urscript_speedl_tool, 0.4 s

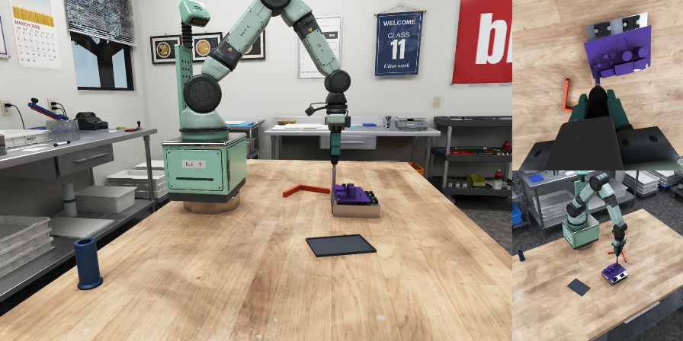R 262 188 1124, 0 100 0, -16 0 -99, 33. Camera 372, 0 22 98, 100 2 0

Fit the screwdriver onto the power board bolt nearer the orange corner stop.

speedl(in_tool([-0.002, -0.010, 0.001, 0.00, 0.00, 0.00]), a=5)
rq_move(255)
